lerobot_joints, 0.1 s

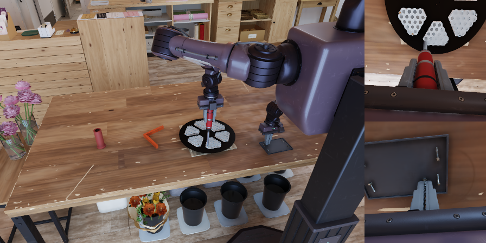R joints 26 18 -54 70 -64 -54 104, 410 -81 775, 0 0 -100, -7 100 0, 2. L joints 98 53 -124 110 -62 -5 -36, 418 250 967, 0 0 -100, -1 -100 0, 29. Torso joints 872. Base. Camera -520 563 1644, 80 -16 -58, -20 -98 -1
{"right_j1.pos": 26.2, "right_j2.pos": 18.5, "right_j3.pos": -53.6, "right_j4.pos": 70.4, "right_j5.pos": -64.1, "right_j6.pos": -54.0, "right_j7.pos": 103.7, "right_grip.pos": 2, "left_j1.pos": 98.0, "left_j2.pos": 52.5, "left_j3.pos": -124.5, "left_j4.pos": 110.0, "left_j5.pos": -61.6, "left_j6.pos": -5.0, "left_j7.pos": -35.5, "left_grip.pos": 27, "t1.pos": 872.2, "forward.pos": 0.0, "left.pos": 0.0, "turn_left.pos": 0.0}

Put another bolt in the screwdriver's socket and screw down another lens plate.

{"right_j1.pos": 26.2, "right_j2.pos": 18.5, "right_j3.pos": -53.6, "right_j4.pos": 70.4, "right_j5.pos": -64.0, "right_j6.pos": -54.0, "right_j7.pos": 103.7, "right_grip.pos": 0, "left_j1.pos": 97.8, "left_j2.pos": 52.4, "left_j3.pos": -124.5, "left_j4.pos": 109.9, "left_j5.pos": -61.5, "left_j6.pos": -5.2, "left_j7.pos": -35.5, "left_grip.pos": 0, "t1.pos": 872.3, "forward.pos": 0.0, "left.pos": 0.0, "turn_left.pos": 0.0}
